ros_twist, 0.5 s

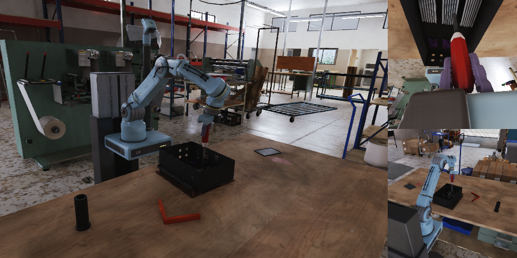R 644 11 247, -21 -5 -98, 25 -97 0, 27. Base. Camera 1338 -778 559, -67 69 -28, 70 71 4

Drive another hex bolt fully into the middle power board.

twist: {linear: {x: 0.064, y: -0.004, z: -0.001}, angular: {x: 0.00, y: 0.00, z: 0.00}}
gripper: {position: 0.000}
cmd_vel: {linear: {x: 0.000, y: 0.000}, angular: {z: 0.000}}
